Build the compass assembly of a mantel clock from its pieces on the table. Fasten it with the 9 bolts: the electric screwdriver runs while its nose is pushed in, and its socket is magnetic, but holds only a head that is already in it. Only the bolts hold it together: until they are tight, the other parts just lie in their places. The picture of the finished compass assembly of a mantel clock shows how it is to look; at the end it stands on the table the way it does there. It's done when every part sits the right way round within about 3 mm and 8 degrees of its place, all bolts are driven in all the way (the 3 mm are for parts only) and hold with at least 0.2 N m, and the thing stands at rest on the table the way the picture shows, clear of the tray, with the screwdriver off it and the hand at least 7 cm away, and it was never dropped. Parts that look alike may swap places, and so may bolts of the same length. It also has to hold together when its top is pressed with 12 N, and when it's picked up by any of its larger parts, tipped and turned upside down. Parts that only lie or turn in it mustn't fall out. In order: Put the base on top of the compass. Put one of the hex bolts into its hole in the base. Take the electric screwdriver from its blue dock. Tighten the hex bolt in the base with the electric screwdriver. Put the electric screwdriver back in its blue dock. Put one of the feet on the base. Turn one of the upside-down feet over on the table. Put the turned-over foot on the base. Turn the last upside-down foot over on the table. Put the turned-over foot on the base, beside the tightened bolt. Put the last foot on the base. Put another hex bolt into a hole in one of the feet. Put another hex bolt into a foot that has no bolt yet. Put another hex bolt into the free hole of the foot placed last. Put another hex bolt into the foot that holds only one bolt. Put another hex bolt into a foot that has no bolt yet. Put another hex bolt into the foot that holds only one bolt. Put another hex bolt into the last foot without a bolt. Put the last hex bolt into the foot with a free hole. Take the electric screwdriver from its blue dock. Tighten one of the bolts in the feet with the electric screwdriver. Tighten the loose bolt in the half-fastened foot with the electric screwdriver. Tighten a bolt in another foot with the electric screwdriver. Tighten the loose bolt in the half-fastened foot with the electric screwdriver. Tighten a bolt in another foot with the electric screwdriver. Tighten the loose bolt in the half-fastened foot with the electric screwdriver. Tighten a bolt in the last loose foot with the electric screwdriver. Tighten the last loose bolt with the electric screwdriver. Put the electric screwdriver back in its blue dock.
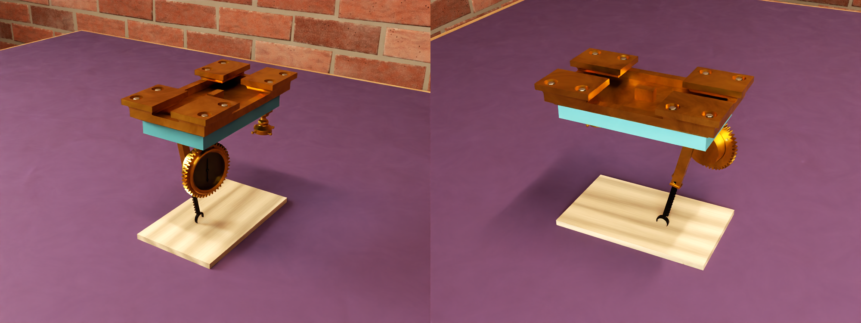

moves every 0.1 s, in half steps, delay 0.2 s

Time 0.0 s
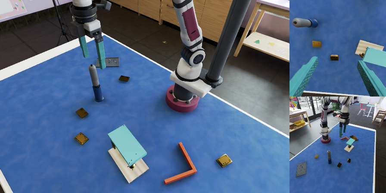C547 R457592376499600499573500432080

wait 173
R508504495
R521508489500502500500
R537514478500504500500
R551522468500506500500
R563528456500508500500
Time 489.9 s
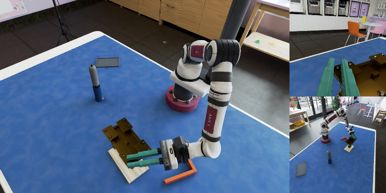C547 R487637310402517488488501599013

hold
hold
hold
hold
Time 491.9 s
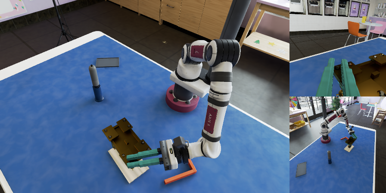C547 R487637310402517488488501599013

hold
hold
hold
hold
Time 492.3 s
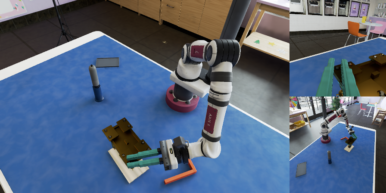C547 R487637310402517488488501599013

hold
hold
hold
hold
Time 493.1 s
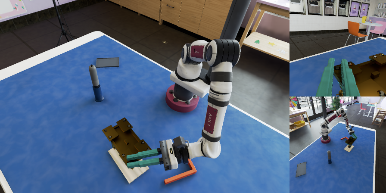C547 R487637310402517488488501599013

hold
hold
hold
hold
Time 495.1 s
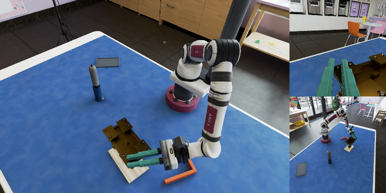C547 R487637310402517488488501599013

R485476528490512494540
R473476551483522489540
R463480571476532482540
R459484588471538479532
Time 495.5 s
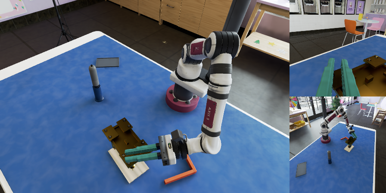C547 R484632316402521495497509600024

R459486597467544477500
R459488599464546478500
R462490599464546478500
R466490596465546476500
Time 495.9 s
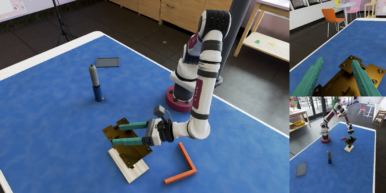C547 R476629334409537516528530591056

R467490595465546476500
R467490595465546476500
R465490594465546476500
R463490593467546477500
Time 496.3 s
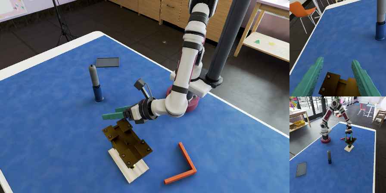C547 R468627354424558530560543568056

R462490592467544477500
R464490591467544477500
R464492588465544476500
R464494588467546477500
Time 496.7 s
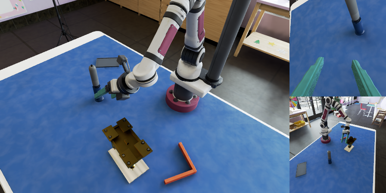C547 R461625372447578534584543534056

R464494588466546479500
R466492589466544479500
R466488589467544477500
R463484585467544477500
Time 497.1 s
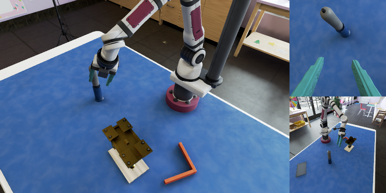C547 R453623390471592525595531495056

R462484580467544477500
R464488572469540481500
R471492562475534484500
R479494546483524489500
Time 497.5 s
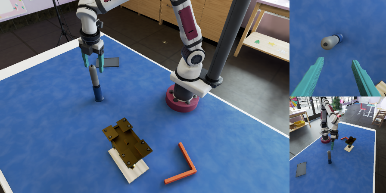C547 R445620407492599508592510461056

R485496528490514494500
R493498512
R498498503500502500500
hold
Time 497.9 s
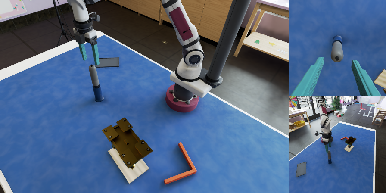C547 R442619413499600499587500450056

hold
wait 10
R500502500500500500494
R501508503
R501520503
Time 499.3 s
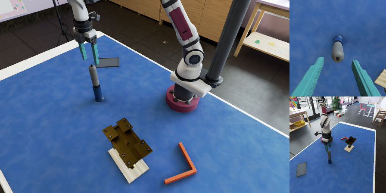C547 R442619413498600499587501450056

R500534500501500498500
R497550498
R497568498
R498578499
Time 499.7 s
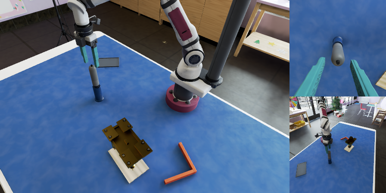C547 R442626414499600500587500450050

R503578499
R503572499
R503558499
R502542501
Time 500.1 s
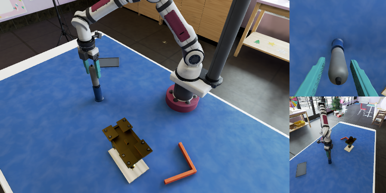C547 R442642413499600500586500450050

R500522500
R500510500
hold
hold
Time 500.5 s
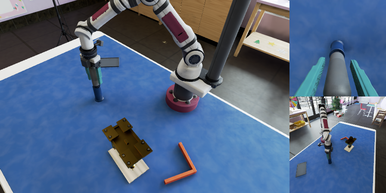C547 R442648413499600500586501450050

R500498500500502500460
R500500500500502500460
R500500500500500500460
R500500500500500500460
R501500498500500500490
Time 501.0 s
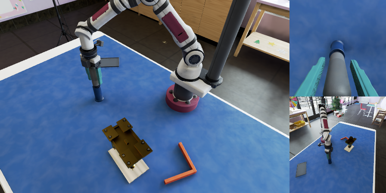C547 R442648413499600500586501449039

R503500499500500500490
R503500499498500499490
hold
hold
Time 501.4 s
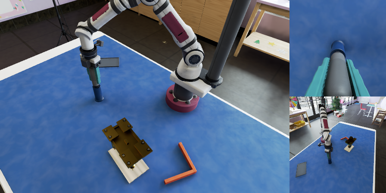C547 R442648414498600500586502449033

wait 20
R503496499
R503486499
R503470499
R502448501
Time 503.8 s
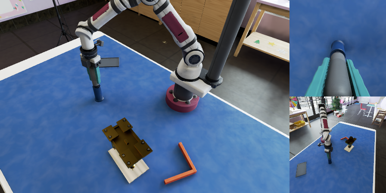C547 R442647414499600499586501449033

R499432502
R499420497
R501420487
R505428473
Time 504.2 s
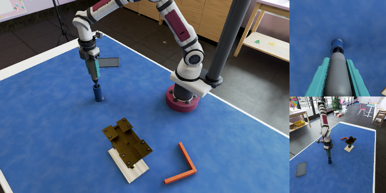C547 R442634413499600499586501449033

R511442455500502500500
R522456431498504499500
R527466415498506499500
R527470408
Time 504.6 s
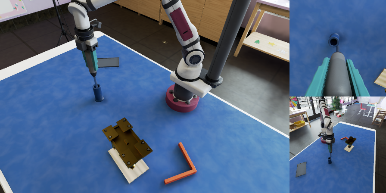C547 R445622404499600500586501448033

R526472405498504499500
R527476404498506499500
R530476403498506499500
R533474405498504499500
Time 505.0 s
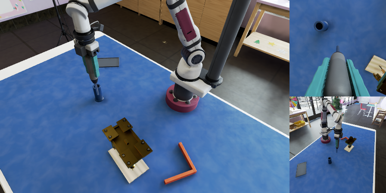C547 R450616385499600500584501445033

R533474402498504499500
R531478401498506499500
R528480402
R529480405496504500500
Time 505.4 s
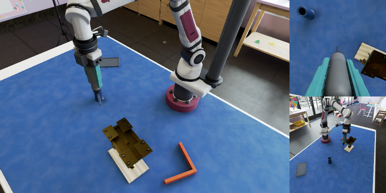C547 R457611365500600500582501442033

R528478409496506500500
R526480413
R523486422498504499500
R517494442
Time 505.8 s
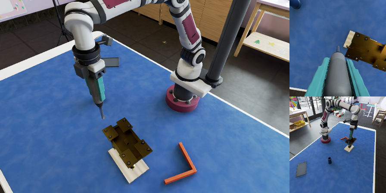C547 R463607347500600499580500440033

R510502466
R503506483
R500506493
hold
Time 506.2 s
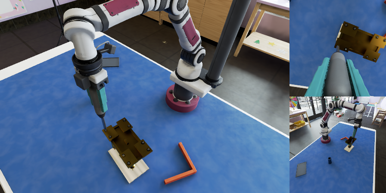C547 R465607338500600499579499439033

hold
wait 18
R501502503
R501506506
R500508504
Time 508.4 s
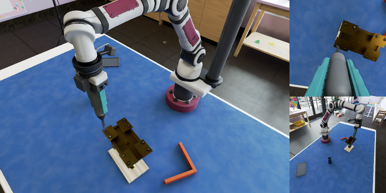C547 R465608338500600498579499439033

R499508502
R500510500
R500510500
hold
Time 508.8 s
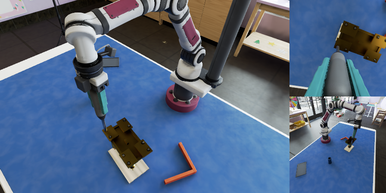C547 R465609339500600498579499439033

hold
hold
R500506500
R500508500
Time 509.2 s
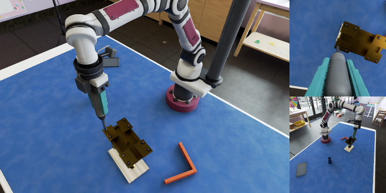C547 R465610338500600498579499439033

hold
R500508500
hold
hold
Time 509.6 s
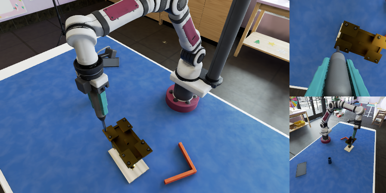C547 R465610339500600498579499439033

R500508500
hold
hold
R500508500
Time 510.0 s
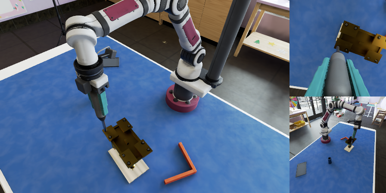C547 R465611339500600498579499439033

hold
hold
R500508500
hold
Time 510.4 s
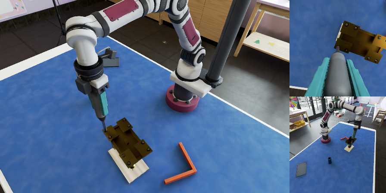C547 R465611339500600498579499439033

hold
hold
hold
hold
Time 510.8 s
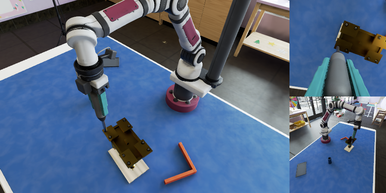C547 R465611339500600498579499439033

hold
R500508500
hold
hold
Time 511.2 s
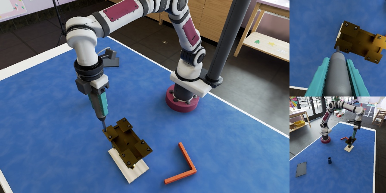C547 R465611339500600498579499439033

hold
hold
hold
R500508500
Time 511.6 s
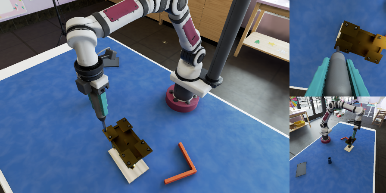C547 R465611339500600498579499439033

hold
hold
hold
hold
